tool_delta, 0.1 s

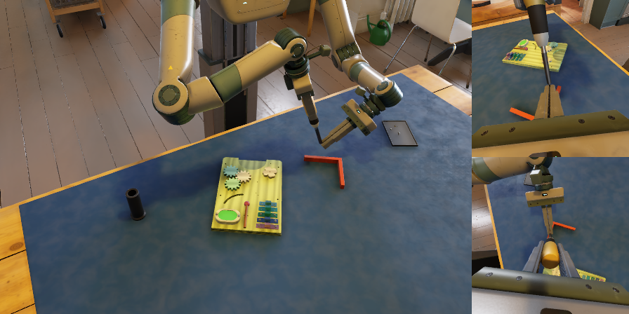R 232 729 960, 35 93 11, 6 10 -99, 34. L 302 886 983, -74 63 -24, -31 -1 95, 2. Base. Camera 1736, 0 69 72, 100 0 0

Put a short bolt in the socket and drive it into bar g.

R500500501500500509466 L502500501500501500498 B500500500
